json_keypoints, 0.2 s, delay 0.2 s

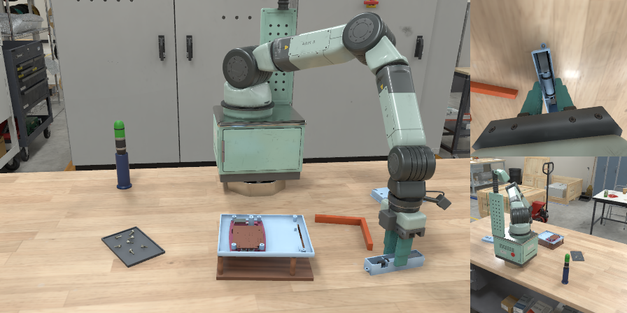R 483 240 31, 0 0 -100, 99 17 0, 28. Camera 1257 -218 573, -93 11 -35, 11 99 1
{"arm": {"points": [482.7, 240.3, 150.8, 459.1, 236.0, 30.8, 506.4, 244.1, 30.8]}}

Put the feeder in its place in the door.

{"arm": {"points": [476.8, 239.4, 168.6, 471.4, 238.5, 48.3, 491.1, 241.9, 49.0]}}
